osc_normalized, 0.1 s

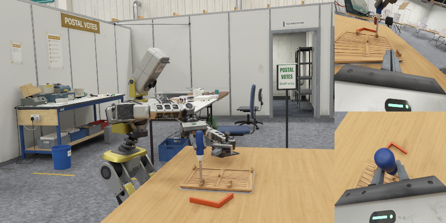R 588 -277 196, 56 -47 -68, -65 -76 -1, 33. L 488 54 80, 0 -100 -5, -100 0 0, 2. Base. Camera 1326 -1593 529, -56 82 -12, 83 56 -4

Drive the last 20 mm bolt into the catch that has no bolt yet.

[0.000, 0.000, 0.000, 0.000, 0.000, 0.000, 0.57, 0.000, 0.000, 0.000, 0.000, 0.000, 0.000, 0.91, 0.000, 0.000, 0.000]
